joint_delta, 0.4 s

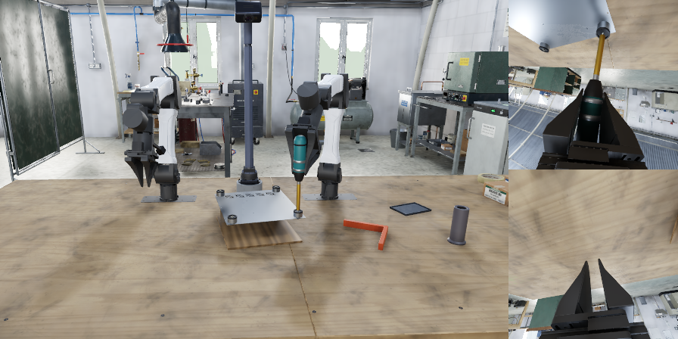R joints -6 -16 115 60 90 0, 305 -323 139, 37 -3 -93, 9 100 0, 18. L joints 26 -6 103 31 91 0, 430 124 210, 71 -33 -62, 43 90 0, 33. Camera 1451 -45 502, -96 4 -27, 4 100 0

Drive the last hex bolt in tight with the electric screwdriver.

L500500502498500500490
